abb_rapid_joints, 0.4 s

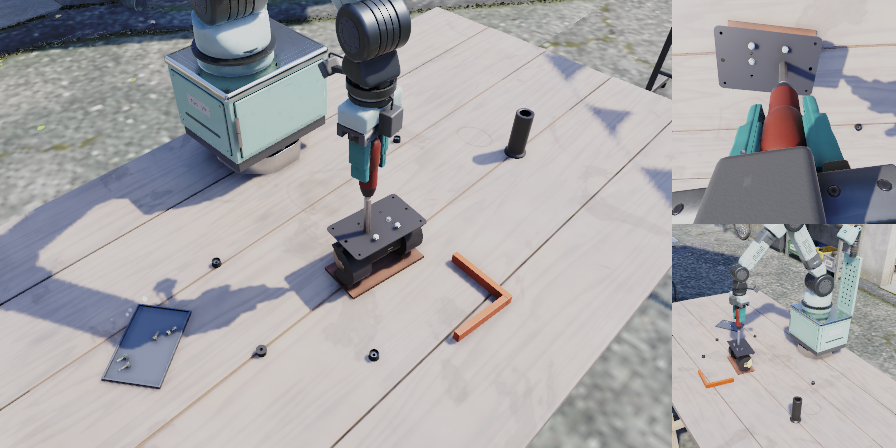R joints 9 25 -1 116 1 39 -18, 418 -95 248, 1 0 -100, 14 -99 0, 34. Camera 879 -612 814, -51 49 -71, 70 71 -1
MoveAbsJ [8.5,24.7,-0.6,115.7,1.0,39.4,-17.9], vmax, fine, tool0;
g_MoveTo 34.1;

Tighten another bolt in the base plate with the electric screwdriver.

MoveAbsJ [8.0,24.3,-1.0,115.4,0.5,40.4,-17.2], vmax, fine, tool0;
g_MoveTo 0.0;
